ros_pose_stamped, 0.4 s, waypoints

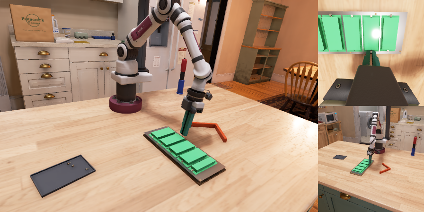R 393 57 43, -2 -17 -99, -100 7 1, 6. Camera 863 -447 431, -73 56 -39, 58 81 9
pose: {position: {x: 0.3930, y: 0.0575, z: 0.0431}, orientation: {x: 0.679, y: -0.730, z: 0.054, w: 0.063}}
gripper: {position: 0.0060}

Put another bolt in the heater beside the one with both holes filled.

pose: {position: {x: 0.3929, y: 0.0574, z: 0.0366}, orientation: {x: 0.679, y: -0.730, z: 0.055, w: 0.062}}
gripper: {position: 0.0000}
